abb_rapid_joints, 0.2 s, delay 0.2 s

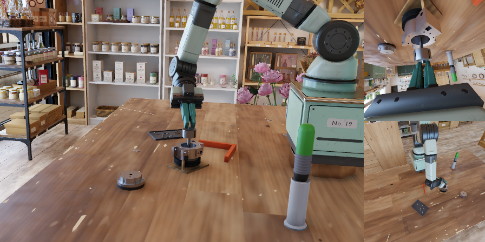R joints 6 54 -2 108 -121 -63 16, 404 81 136, -20 78 -59, -96 -27 -3, 8. Camera 312 1167 430, 10 -96 -26, -99 -11 3
MoveAbsJ [6.1,54.1,-2.4,108.0,-121.0,-63.4,15.8], vmax, fine, tool0;
g_MoveTo 7.7;

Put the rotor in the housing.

MoveAbsJ [6.3,55.7,-2.3,107.1,-120.7,-63.0,15.1], vmax, fine, tool0;
g_MoveTo 0.0;
